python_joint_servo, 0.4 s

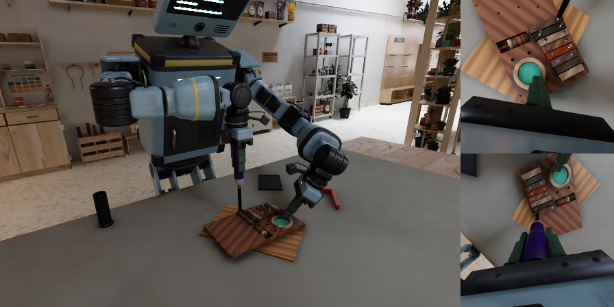R joints 105 20 -90 106 -96 89 7, 422 -30 193, 1 1 -100, 98 -19 1, 35. L joints 79 12 -63 50 86 -89 -101, 533 72 44, -34 -41 -84, -76 64 0, 0. Torso joints 456. Base. Camera 1022 -445 472, -80 51 -31, 55 83 -3
right.servo_j([1.833, 0.341, -1.567, 1.843, -1.675, 1.559, 0.122])
right.gripper.move(0.035)
left.servo_j([1.371, 0.215, -1.093, 0.867, 1.506, -1.549, -1.755])
left.gripper.move(0.000)
torso.move(0.456)
base.move(0.000, 0.000, 0.000)

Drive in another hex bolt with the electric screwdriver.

right.servo_j([1.833, 0.340, -1.567, 1.838, -1.674, 1.560, 0.118])
right.gripper.move(0.020)
left.servo_j([1.365, 0.210, -1.100, 0.854, 1.498, -1.542, -1.761])
